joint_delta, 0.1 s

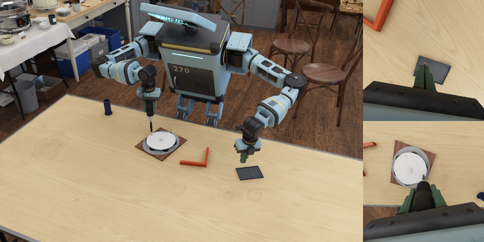R joints 103 33 -79 119 -95 99 -110, 405 -108 193, 0 0 -100, 26 -97 0, 38. L joints 96 68 -89 98 -92 74 -117, 467 401 70, -1 -11 -99, -57 82 -8, 2. Torso joints 430. Base. Camera 1605 540 1090, -76 -30 -58, -37 93 0

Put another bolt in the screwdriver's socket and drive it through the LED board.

R507499506500509506502482 L482483529505591487534498
